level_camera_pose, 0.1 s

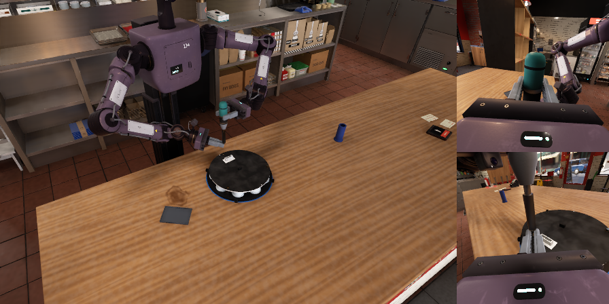R -29 818 1043, 97 23 -12, -13 1 -99, 4. L -26 657 1037, -75 -5 -66, -66 1 75, 36. Base. Camera 928, 0 64 77, 100 0 0
R493705511597523488487501401004 L493664509425495434434501575036 B500500500

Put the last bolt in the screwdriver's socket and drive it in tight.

R493705511596523488487501401016 L493664509425495435435500576001
